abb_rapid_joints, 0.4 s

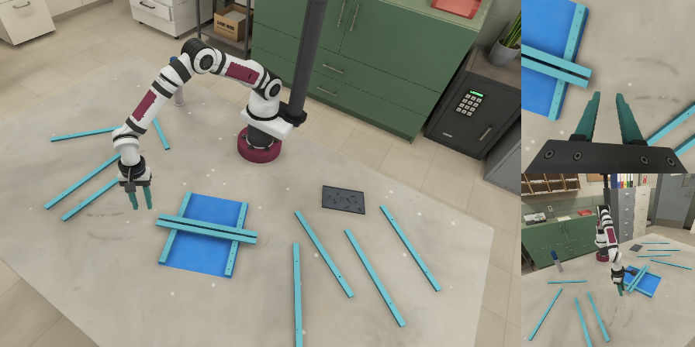R joints 17 49 83 -5 52 105, 478 -118 57, 10 9 -99, 62 -78 -1, 30. Camera 809 436 902, -59 -30 -75, -54 84 9
MoveAbsJ [17.0,49.3,82.5,-4.9,52.3,104.6], vmax, fine, tool0;
g_MoveTo 29.5;

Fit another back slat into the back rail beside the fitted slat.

MoveAbsJ [25.0,58.9,63.5,-8.7,59.9,118.0], vmax, fine, tool0;
